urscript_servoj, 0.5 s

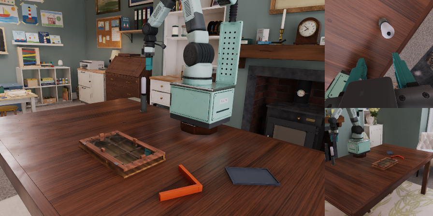R joints 104 13 15 125 -5 42 -33, 0 -394 290, 0 -1 -100, -79 -62 0, 54. Camera 949 649 395, -70 -67 -25, -70 71 3
servoj([1.8111, 0.2282, 0.2634, 2.1859, -0.0868, 0.7270, -0.5838])
rq_move(109)

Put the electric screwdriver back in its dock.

halt
